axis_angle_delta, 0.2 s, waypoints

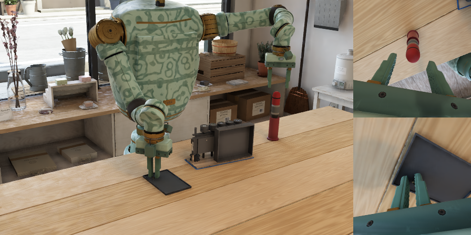R 495 -280 19, 0 0 -100, 78 62 0, 12. L 450 315 230, 0 1 -100, -65 -76 -1, 56. Base. Camera 1655 -979 680, -78 53 -32, 56 83 1

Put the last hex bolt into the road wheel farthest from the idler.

right position: 0.7 -0.4 1.6; rotation: 0.00 0.01 1.00 9.0; gripper: 1.6
left position: 0.0 0.0 0.0
base: 0.0 0.0 0.0
